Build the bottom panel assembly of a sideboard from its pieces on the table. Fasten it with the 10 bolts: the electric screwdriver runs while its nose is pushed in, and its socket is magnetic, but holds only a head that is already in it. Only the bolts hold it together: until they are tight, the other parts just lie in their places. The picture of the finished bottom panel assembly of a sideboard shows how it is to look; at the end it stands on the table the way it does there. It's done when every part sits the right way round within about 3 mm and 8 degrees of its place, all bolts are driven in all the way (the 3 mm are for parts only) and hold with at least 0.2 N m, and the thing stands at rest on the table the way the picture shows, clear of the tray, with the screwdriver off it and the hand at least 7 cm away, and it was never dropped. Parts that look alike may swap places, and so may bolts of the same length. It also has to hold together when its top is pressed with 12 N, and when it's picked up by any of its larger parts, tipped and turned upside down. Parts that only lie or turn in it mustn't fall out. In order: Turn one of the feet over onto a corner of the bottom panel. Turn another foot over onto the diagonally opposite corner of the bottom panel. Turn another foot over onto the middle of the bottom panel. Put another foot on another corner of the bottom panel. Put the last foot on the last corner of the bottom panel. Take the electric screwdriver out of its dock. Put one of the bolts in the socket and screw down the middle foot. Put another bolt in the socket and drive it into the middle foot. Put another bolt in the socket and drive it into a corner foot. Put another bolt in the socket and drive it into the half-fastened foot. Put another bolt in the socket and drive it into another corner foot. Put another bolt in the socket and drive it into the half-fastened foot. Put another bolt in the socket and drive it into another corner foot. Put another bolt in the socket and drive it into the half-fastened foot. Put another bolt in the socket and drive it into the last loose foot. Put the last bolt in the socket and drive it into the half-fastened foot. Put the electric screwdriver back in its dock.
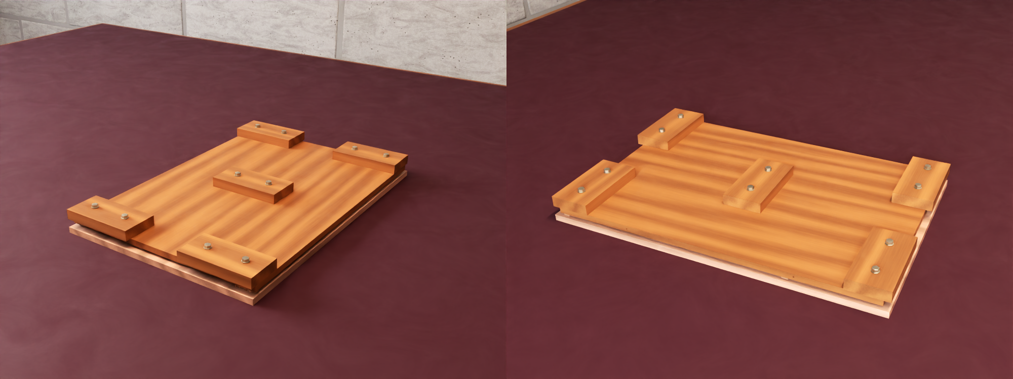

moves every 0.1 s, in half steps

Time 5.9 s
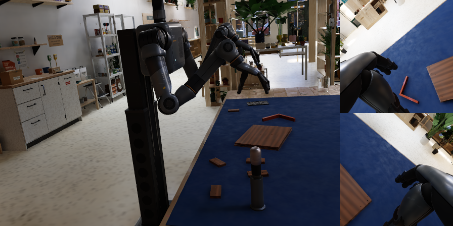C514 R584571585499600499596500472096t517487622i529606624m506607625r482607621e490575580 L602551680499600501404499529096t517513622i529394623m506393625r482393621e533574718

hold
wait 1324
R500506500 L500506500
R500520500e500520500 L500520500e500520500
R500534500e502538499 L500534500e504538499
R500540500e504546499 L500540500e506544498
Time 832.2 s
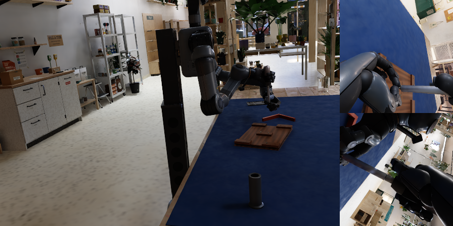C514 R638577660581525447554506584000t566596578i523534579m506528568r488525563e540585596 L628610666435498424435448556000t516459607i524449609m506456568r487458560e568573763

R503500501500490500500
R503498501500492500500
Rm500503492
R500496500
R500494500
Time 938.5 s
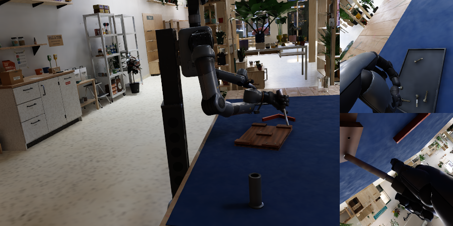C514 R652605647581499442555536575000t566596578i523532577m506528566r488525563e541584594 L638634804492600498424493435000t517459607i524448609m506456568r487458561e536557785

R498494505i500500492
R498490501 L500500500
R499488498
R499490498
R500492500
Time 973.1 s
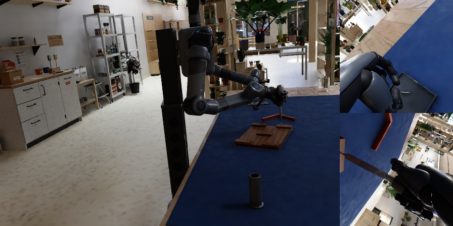C514 R648602641588530462537508593000t566596578i523531577m506528566r488525563e520584597 L657634800499600500448499414000t517464607i525444609m506456575r487460567e556561781

hold
hold
hold
hold
hold
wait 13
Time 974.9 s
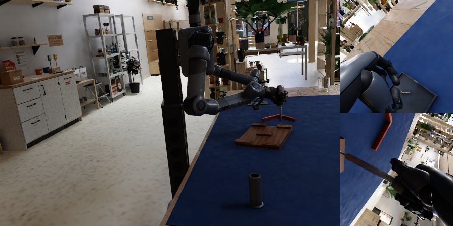C514 R648602641588530462537508593000t566596578i523531577m506528566r488525563e520584597 L657634800499600500448499414000t517464607i525444609m506456575r487460567e556561781

hold
hold
hold
hold
hold
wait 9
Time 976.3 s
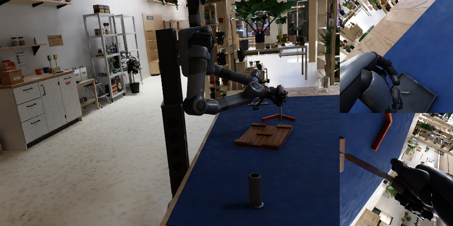C514 R648602641588530462537508593000t566596578i523531577m506528566r488525563e520584597 L657634800499600500448499414000t517464607i525444609m506456575r487460567e556561781

hold
hold
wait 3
R496500501
R496502501
R496504501
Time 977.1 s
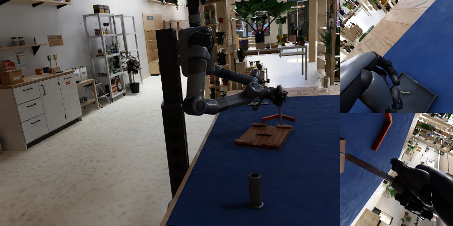C514 R648602641588530462537508593000t566596578i523531577m506528566r488525563e520584598 L657634800499600500448499414000t517464607i525444609m506456575r487460567e556561781

hold
R500502500
hold
R498500501
R498500501
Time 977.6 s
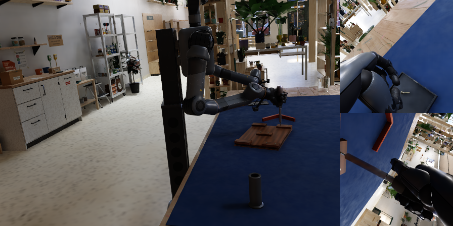C514 R648603641588530462537508593000t566596578i523531577m506528566r488525563e519584598 L657634800499600500448499414000t517464607i525444609m506456575r487460567e556561781

R497502499
hold
hold
hold
R499502498
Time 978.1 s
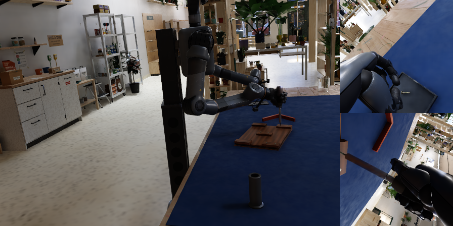C514 R648603641588530463537508593000t566596578i523531577m506528566r488525563e519584598 L657634800499600500448499414000t517464607i525444609m506456575r487460567e556561781

R500506500
R500510500
R500498500
hold
hold
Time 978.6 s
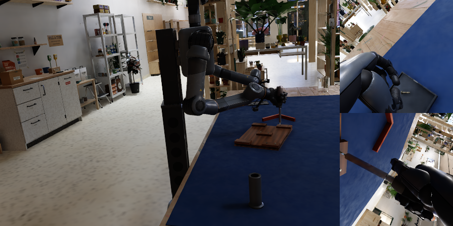C514 R648603641587531463537508593000t566596578i523531576m506528566r488525563e519584598 L657634800499600500448499414000t517464607i525444609m506456575r487460567e556561781

hold
hold
hold
hold
hold
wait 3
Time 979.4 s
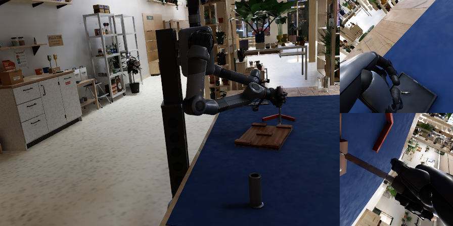C514 R648603641588531462537508593000t566596578i523531576m506528566r488525563e519584598 L657634800499600500448499414000t517464607i525444609m506456575r487460567e556561781

hold
hold
hold
hold
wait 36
R498498501
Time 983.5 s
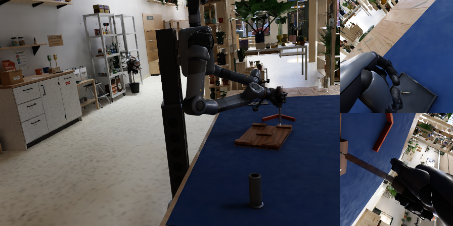C514 R648603641588530462537508593000t566596578i523531576m506528566r488525563e519584598 L657634800499600500448499414000t517464607i525444609m506456575r487460567e556561781

R498496501
R500494500
hold
R502498499
R502500499
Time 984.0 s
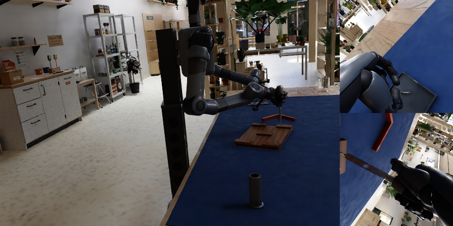C514 R648602641588530462537508593000t566596578i523531576m506528566r488525563e520584598 L657634800499600500448499414000t517464607i525444609m506456575r487460567e556561781

R502500499
R502500499
hold
R500500500
hold
R500502500
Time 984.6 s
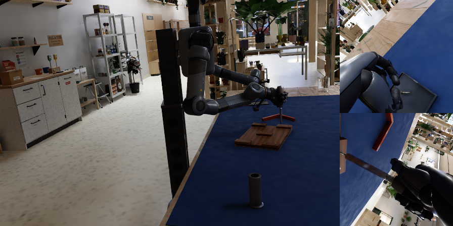C514 R648603641588530462537508593000t566596578i523531576m506528566r488525563e520584598 L657634800499600500448499414000t517464607i525444609m506456575r487460567e556561781

hold
hold
R498502501
R498504501
R498508501
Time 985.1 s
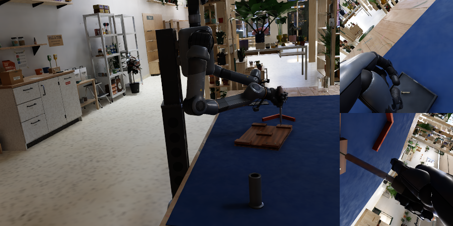C514 R648603641588530463537508593000t566596578i523531576m506528565r488525563e520584598 L657634800499600500448499414000t517464607i525444609m506456575r487460567e556561781

R500498500
hold
hold
hold
hold
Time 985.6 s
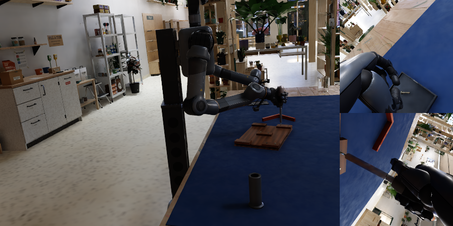C514 R648603641588530462537508593000t566596578i523531576m506528565r488525563e520584598 L657634800499600500448499414000t517464607i525444609m506456575r487460567e556561781

hold
hold
hold
hold
hold
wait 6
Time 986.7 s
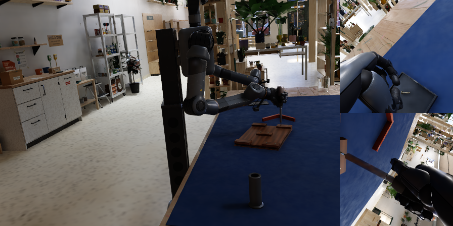C514 R648603641588530462537508593000t566596578i523531576m506528565r488525563e520584598 L657634800499600500448499414000t517464607i525444609m506456575r487460567e556561781

hold
hold
hold
hold
hold
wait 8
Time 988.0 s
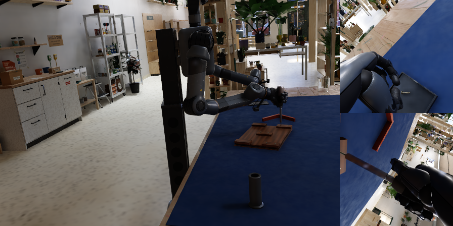C514 R648603641588530462537508593000t566596578i523531576m506528565r488525563e520584598 L657634800499600500448499414000t517464607i525444609m506456575r487460567e556561781

hold
hold
hold
hold
hold
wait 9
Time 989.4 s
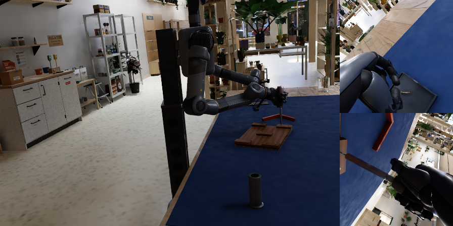C514 R648603641588530462537508593000t566596578i523531576m506528565r488525563e520584598 L657634800499600500448499414000t517464607i525444609m506456575r487460567e556561781

hold
hold
hold
hold
hold
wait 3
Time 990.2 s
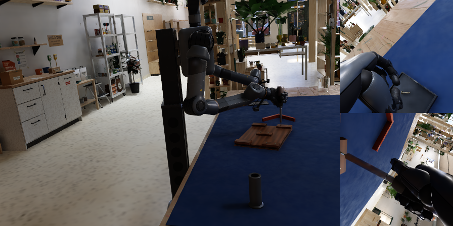C514 R648603641588530462537508593000t566596578i523531576m506528565r488525563e520584598 L657634800499600500448499414000t517464607i525444609m506456575r487460567e556561781

hold
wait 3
R497498499
R497496499
hold
R498498501
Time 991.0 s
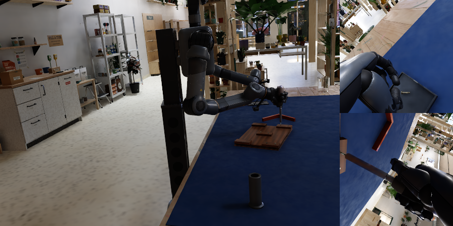C514 R648603641588530462537508593000t566596578i523531576m506528565r488525563e520584598 L657634800499600500448499414000t517464607i525444609m506456575r487460567e556561781

hold
R498500501
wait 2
R497500499
hold
R498500501
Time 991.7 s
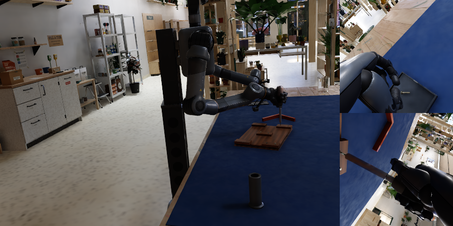C514 R648603641588530462537508593000t566596578i523531576m506528565r488525563e519584598 L657634800499600500448499414000t517464607i525444609m506456575r487460567e556561781

R500500500
R500502500
R500502500
R500504500
R500506500
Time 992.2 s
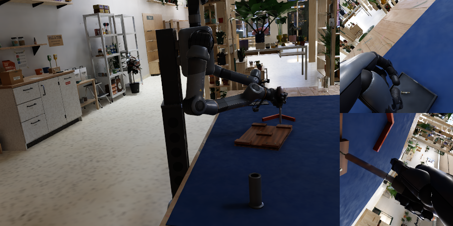C514 R648604641588530462537508593000t566596578i523531576m506528565r488525563e519584598 L657634800499600500448499414000t517464607i525444609m506456575r487460567e556561781

R501508502
R499508503
R498506501
R498506501
hold
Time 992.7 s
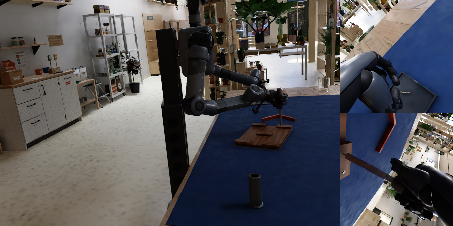C514 R648606641588530463537508593000t567596578i523531576m506528565r488525563e519584600 L657634800499600500448499414000t517464607i525444609m506456575r487460567e556561781

R498506501
R500498500
hold
hold
hold
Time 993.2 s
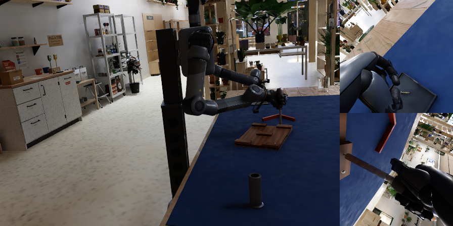C514 R648606641588530462537509593000t567596578i523531576m506528565r488525563e519584600 L657634800499600500448499414000t517464607i525444609m506456575r487460567e556561781

hold
hold
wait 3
R500502500
R500506500
R500510500
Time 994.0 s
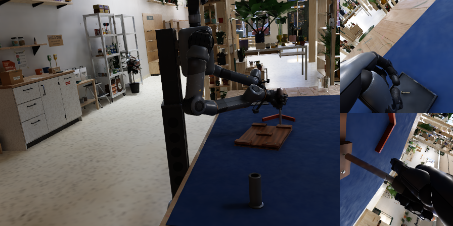C514 R648606641588530463537508593000t567596578i523531576m506528565r488525563e519584600 L657634800499600500448499414000t517464607i525444609m506456575r487460567e556561781

R499512498
hold
hold
R500508500
hold
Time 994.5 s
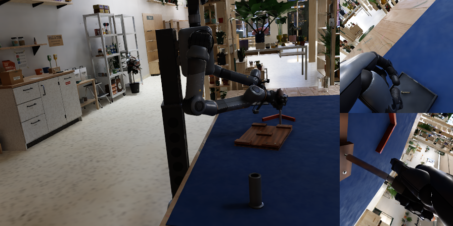C514 R648606641588531463537508593000t567596578i523531576m506527565r488525563e519584600 L657634800499600500448499414000t517464607i525444609m506456575r487460567e556561781

hold
hold
hold
hold
R498508501
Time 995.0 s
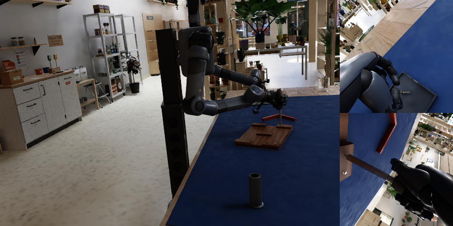C514 R648606641588531463536509593000t567596578i523531576m506527565r488525563e519584600 L657634800499600500448499414000t517464607i525444609m506456575r487460567e556561781

hold
hold
R499508498 L502502499
R499510498 L502506499
L499510498
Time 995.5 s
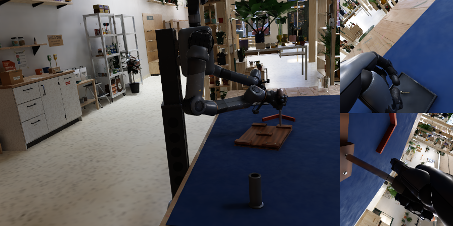C514 R648607641588531463536509593000t567596578i523531576m506527565r488525563e519584600 L657635800499600500448499414000t517464607i525444609m506456575r487460567e556562781

L499512498
L499512498
L499512498
L500512500
L502512499
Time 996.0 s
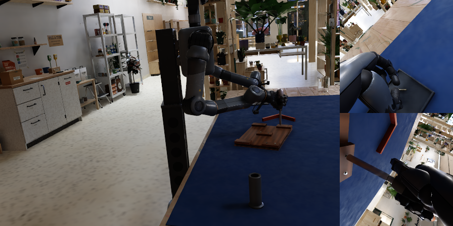C514 R648607641588531463536508593000t567596578i523531576m506528565r488525563e519584600 L657638799499600500448499414000t517464607i525444609m506456575r487460567e556563780

R500510500 L502512499
L502512499
L502512499
L502512499
L500510500
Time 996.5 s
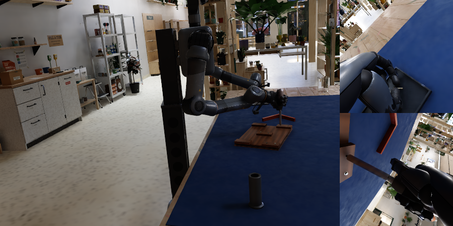C514 R648607641588531463536509593000t567596578i523531576m506527565r488525563e519584600 L657641799499600500448499414000t517464607i525444609m506456575r487460567e558564778

L500506500
L500506500
L500508500
L500500500
Ri500500492
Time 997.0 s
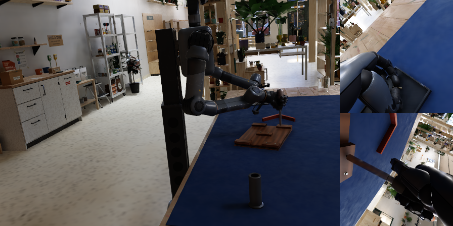C514 R648607641588531463536508593000t567596578i523531576m506527565r488525563e519584600 L657641799499600500448499414000t517464607i525444609m506456575r487460567e558564778

hold
hold
hold
L502502499
R498508501
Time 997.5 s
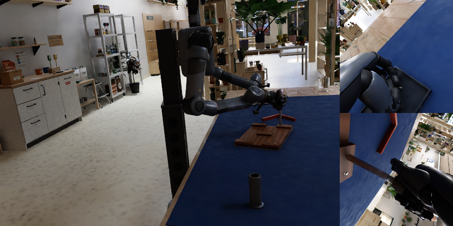C514 R648607641588531463536509593000t567596578i523531576m506527565r488525563e519584600 L657641799499600500448499414000t517464607i525444609m506456575r487460567e558564778

hold
hold
Lt500496500i499504500
R499510498 Li499505500
Lt500496500
